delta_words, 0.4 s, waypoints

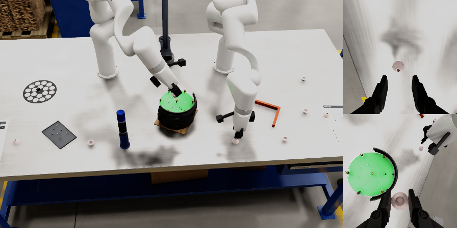R 32 1064 1067, 48 88 2, 48 -25 -84, 31. L 326 1256 999, 0 100 0, 0 0 100, 44. Camera 1337, 1 75 66, 100 -2 0

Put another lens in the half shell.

R right 23 down 24 away 15 tipnear 6 ccw 29 tipleft 10 close 15 L right 1 down 13 near 2 tipaway 0
